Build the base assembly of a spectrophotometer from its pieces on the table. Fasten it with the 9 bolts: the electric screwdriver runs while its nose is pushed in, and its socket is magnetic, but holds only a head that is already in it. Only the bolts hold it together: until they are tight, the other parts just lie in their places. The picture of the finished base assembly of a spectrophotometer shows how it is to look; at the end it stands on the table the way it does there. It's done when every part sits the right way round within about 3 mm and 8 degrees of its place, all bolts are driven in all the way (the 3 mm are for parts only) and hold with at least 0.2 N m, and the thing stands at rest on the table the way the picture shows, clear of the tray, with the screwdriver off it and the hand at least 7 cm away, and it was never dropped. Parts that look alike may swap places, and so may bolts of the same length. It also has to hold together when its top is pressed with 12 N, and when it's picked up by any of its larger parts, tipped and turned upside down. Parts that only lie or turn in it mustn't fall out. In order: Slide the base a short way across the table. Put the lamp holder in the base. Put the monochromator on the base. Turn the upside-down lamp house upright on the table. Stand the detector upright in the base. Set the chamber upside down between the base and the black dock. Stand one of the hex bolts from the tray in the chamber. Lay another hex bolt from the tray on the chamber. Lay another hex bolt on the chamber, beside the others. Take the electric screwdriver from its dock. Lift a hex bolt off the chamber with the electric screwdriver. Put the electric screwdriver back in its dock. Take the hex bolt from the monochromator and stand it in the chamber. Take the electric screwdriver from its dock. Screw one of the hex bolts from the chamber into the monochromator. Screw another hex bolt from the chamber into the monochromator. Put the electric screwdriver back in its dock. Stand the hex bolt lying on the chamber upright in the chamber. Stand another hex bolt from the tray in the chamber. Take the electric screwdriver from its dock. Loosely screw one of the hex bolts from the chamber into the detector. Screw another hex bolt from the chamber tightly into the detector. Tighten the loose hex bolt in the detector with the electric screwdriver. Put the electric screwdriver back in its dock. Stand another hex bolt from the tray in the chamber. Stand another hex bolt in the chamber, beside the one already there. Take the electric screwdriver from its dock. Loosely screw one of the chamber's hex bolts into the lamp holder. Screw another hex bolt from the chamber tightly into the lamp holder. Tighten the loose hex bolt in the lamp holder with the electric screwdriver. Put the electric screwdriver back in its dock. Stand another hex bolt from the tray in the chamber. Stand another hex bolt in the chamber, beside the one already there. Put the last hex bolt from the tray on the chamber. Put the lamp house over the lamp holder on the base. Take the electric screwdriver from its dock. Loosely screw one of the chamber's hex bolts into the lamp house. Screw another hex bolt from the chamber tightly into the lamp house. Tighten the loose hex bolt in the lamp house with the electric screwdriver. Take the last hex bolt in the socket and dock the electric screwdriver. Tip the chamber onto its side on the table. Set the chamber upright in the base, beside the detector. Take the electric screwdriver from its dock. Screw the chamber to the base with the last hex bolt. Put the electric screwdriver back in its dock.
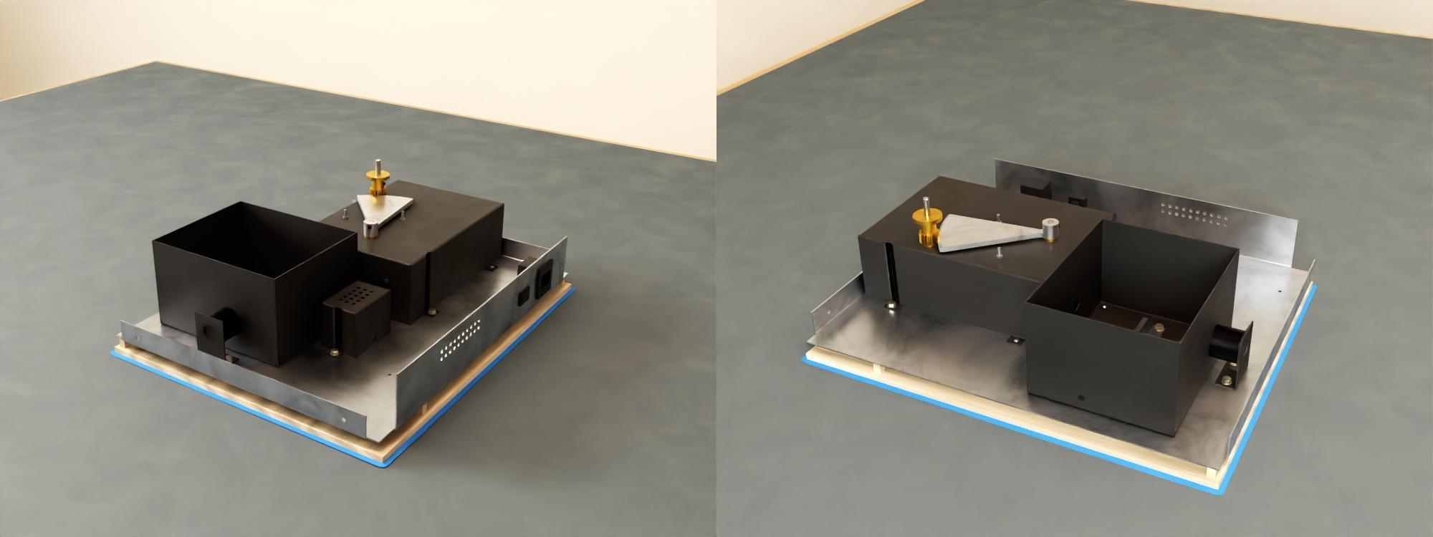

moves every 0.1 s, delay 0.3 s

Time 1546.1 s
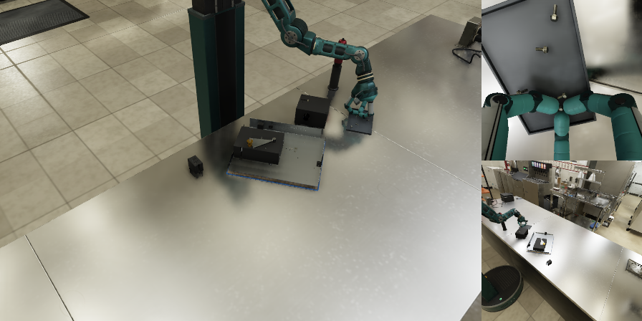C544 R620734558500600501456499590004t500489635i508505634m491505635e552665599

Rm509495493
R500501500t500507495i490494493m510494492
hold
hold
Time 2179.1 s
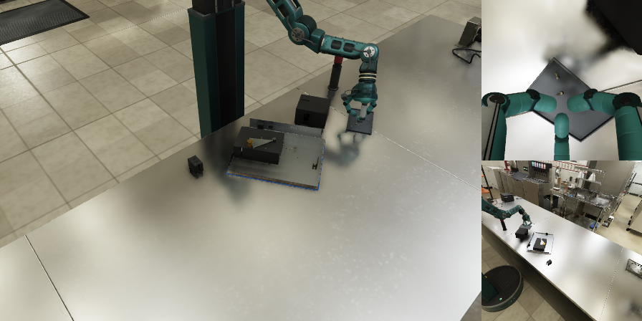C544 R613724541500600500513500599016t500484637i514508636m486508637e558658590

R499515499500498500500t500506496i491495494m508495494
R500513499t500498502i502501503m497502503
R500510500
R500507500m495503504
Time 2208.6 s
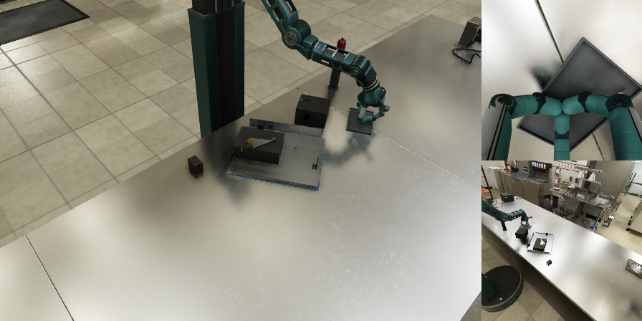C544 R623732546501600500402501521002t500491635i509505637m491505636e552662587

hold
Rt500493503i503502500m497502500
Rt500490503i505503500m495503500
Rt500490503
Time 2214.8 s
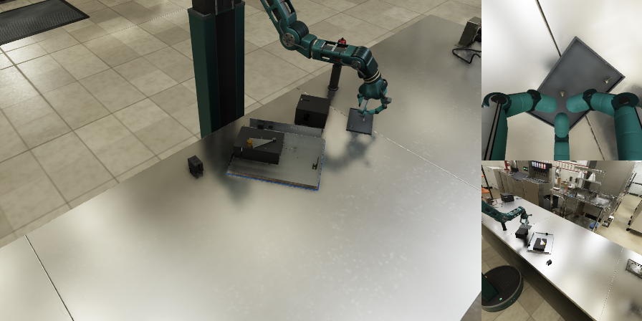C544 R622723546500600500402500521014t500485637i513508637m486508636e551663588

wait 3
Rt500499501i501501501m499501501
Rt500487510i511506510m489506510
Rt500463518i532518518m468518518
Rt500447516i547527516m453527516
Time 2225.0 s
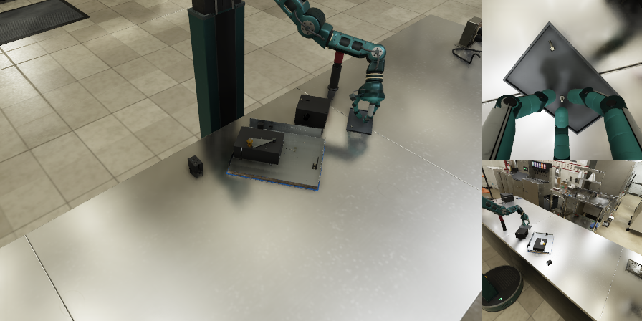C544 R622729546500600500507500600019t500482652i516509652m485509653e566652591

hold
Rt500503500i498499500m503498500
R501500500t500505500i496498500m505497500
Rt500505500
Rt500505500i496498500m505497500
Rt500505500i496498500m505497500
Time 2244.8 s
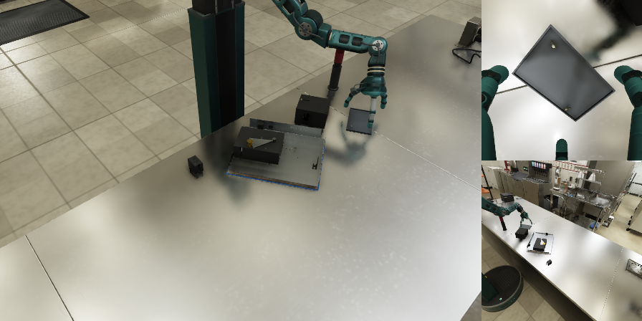C544 R622720546500600500510500599139t500422652i567539653m432539653e564654592

R496481500500516500500t500504500i490494500m510494500
R496482500501515500500t500506500i490494500m510494500
R496484500501514500500t500507500i490494500m510494500
R497488500500511500500t500509500i490494500m510494500
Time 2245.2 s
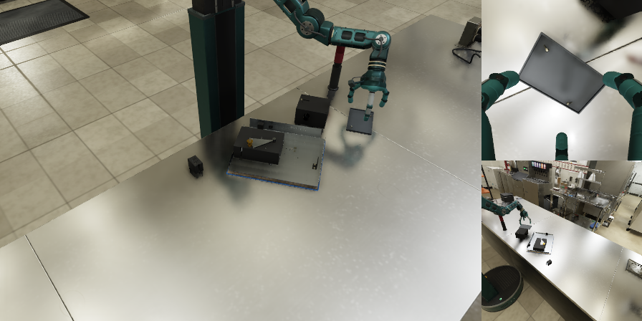C544 R621714547500600500530500595113t500432652i555532653m445532653e566652591

R498492500500507501500t500509500i490494498m510494499
R499495500500504501500t500509500i490494494m510494494
Rt500509500i490494489m510494489
Rt500509500i489494486m511494485
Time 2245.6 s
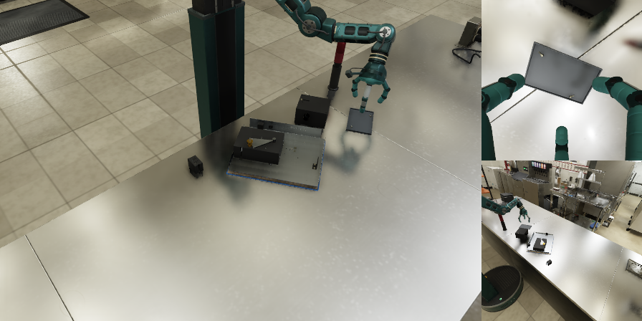C544 R619708547500600500547500588089t500441652i543525652m457525653e568650590

Rt500512494i490494489m510494489
Rt500512490i490494494m510494494
Rt500511487i491495498m509495498
Rt500512489i489494500m510494500
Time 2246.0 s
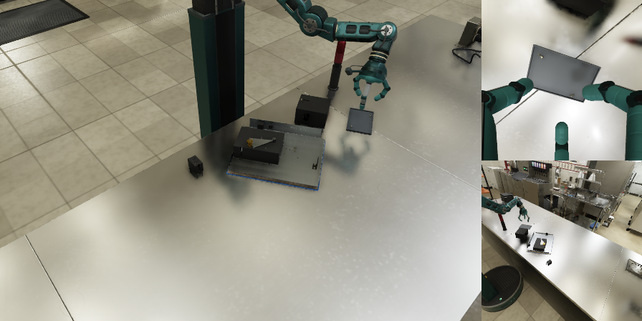C544 R619707547500600500549500587060t500453652i529517640m471517640e568650590

Rt500510493i496498500m506497500
Rt500508497i496498500m504498500
Rt500505499i497498500m503498500
Rt500505500
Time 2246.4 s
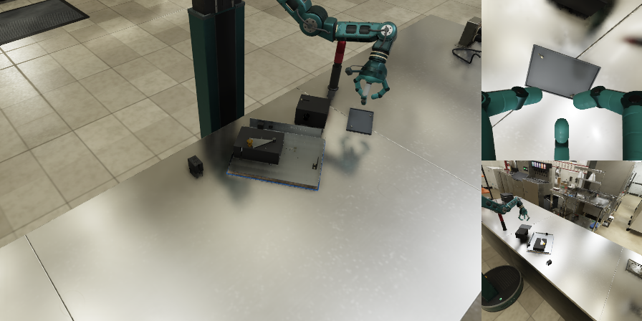C544 R619707547500600500549500587032t500469638i518510637m481511637e568650590

Rt500505500
Rt500506500
Rt500505500
Rt500505500
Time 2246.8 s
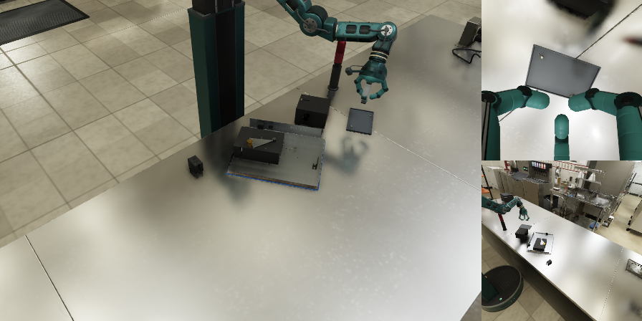C544 R619707547500600500549500587022t500476636i515509637m485509637e568650590

Rt500501499i497498498m503498498
Rt500503498i494496496m507496496
Rt500501500i501500500m501500500
Rm498501501
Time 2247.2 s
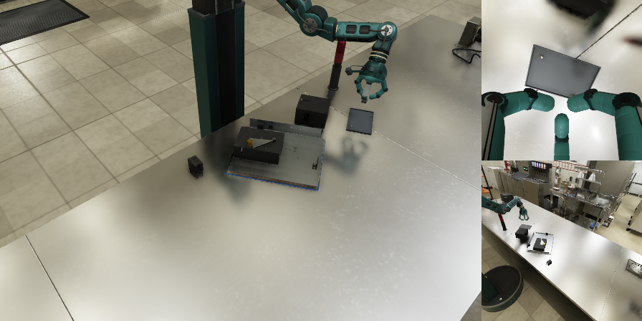C544 R619707547500600500549500587017t500483636i514508637m485508637e568650590

hold
hold
hold
hold
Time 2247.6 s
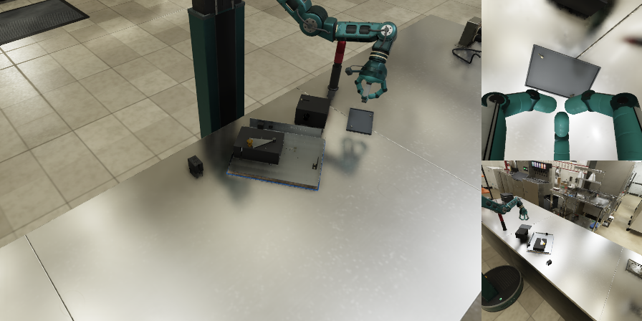C544 R619707547500600500549500587014t500484636i513508636m487507636e568650590

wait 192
R500504500e500504500
R500512500e500512500
R500520500e500521500
R500524500e500526500
R500526500e500527500
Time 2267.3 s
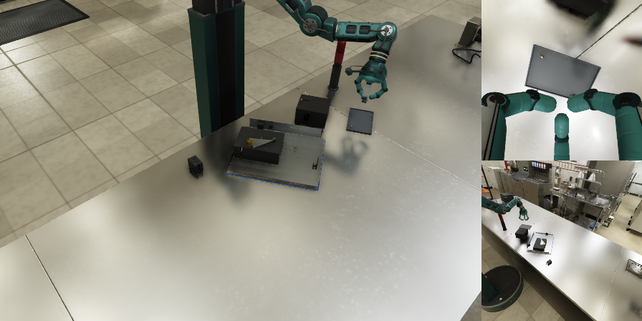C544 R619708547500600500549500587016t500484636i514508636m486508636e568652590

R500524500e500526500
R500518500e500521499
R500509499
hold
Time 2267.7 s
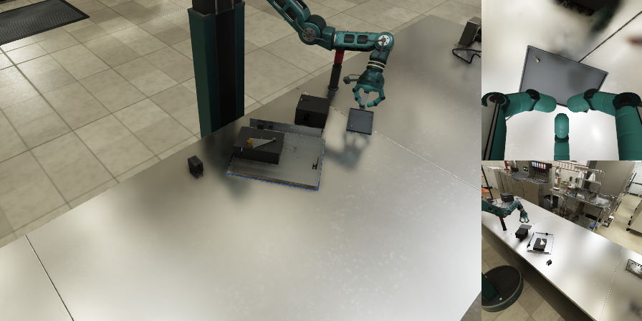C544 R619719547500600500549500587016t500484636i514508636m486508636e568662590

hold
hold
hold
hold
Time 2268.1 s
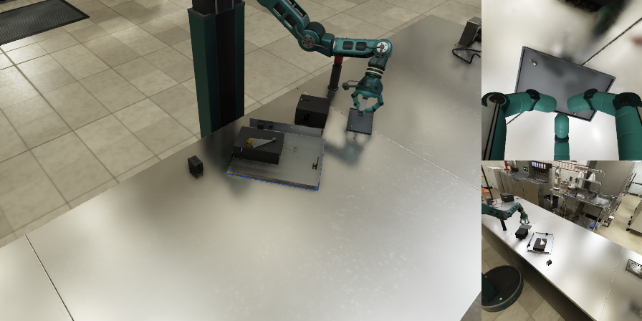C544 R619722547500600500549500587016t500484636i514508636m486508636e568665590

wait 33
R500500500500502499500
R501500498501507497500
R502500495502514494500
R503500493502521491500
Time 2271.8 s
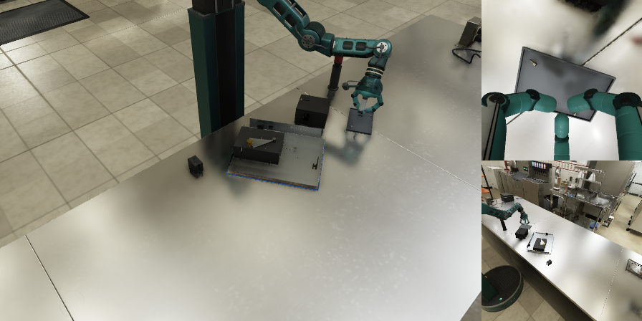C544 R619722547500600500550500586016t500484636i514508636m486508636e568665590

R503501491502526489500
R504500490503529488500
R505500490503531488500
R505500491503531488500
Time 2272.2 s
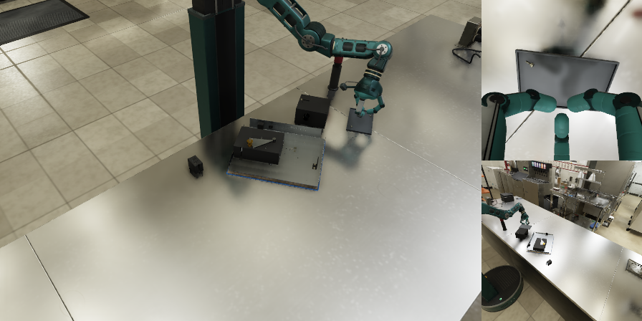C544 R620723544513599500572490569016t500484636i514508636m486508636e567664587

R505500491503531488500
R505500490503531488500
R505500490504532488500
R504500491504532488500
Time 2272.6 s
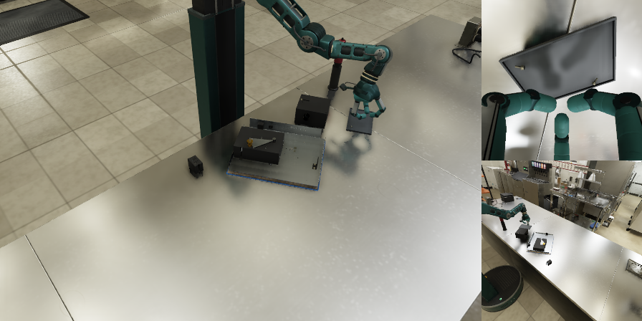C544 R623723540530595494592473529016t500484636i514508636m486508636e566663583

R504500492504532489500
R503500493504532491500
R501500494505532493500
R499500495507532495500
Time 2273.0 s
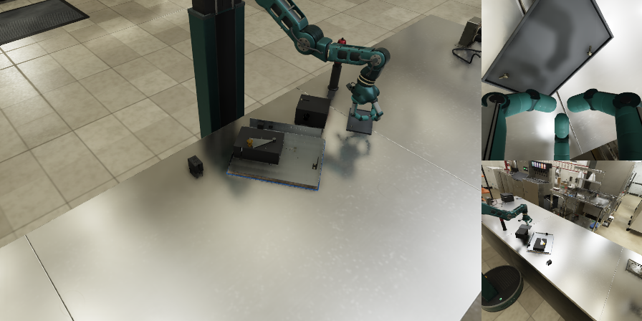C544 R625722535540590482589457483016t500484636i514508636m486508636e563664580

R498500496508533496500
R496500498509533497500
R493501499510532498500
R490501500510532499500
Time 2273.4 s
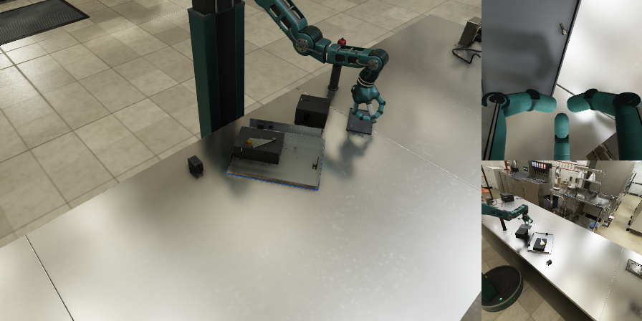C544 R625723533536589471566454440016t500484636i514508636m486508636e563663578

R489501501511532500500
R488501502511531501500
R487501502512531501500
R487502502512532501500
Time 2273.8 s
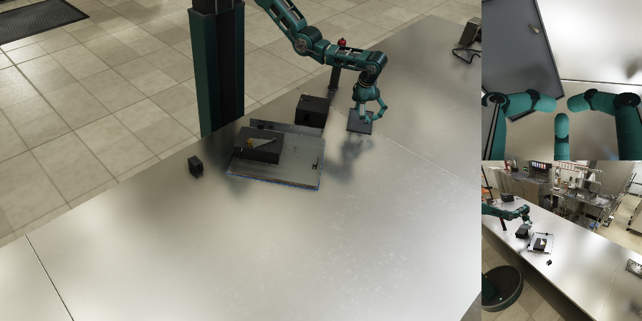C544 R621723533523593470528464411016t500484636i514508636m486508636e561663576

R487502503512532501500
R486501502513531502500
R485501502513530502500
R486501502512529502500
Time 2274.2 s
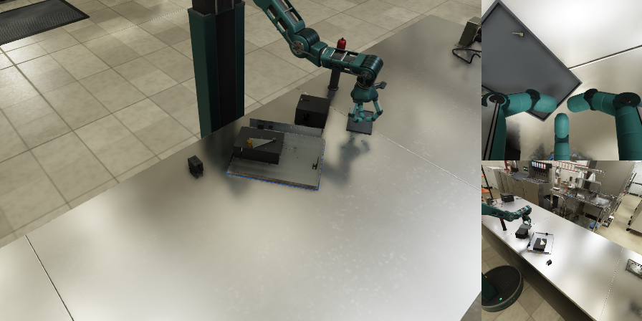C544 R615724535509597479483481403016t500484636i514508636m486508636e558664574

R488502502510526502500
R491501501508520501500
R494501501506513500500
R498500500503507500500
